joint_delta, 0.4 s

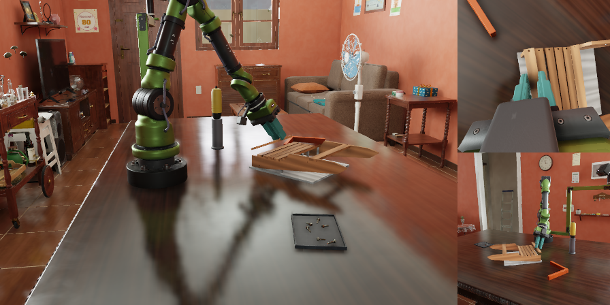R joints -36 16 -10 133 -101 11 74, 389 144 77, 57 5 -82, 61 -70 38, 17. Camera 73 -1130 382, 11 96 -27, 99 -12 -2

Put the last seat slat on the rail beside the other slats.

R532518538505365527626483
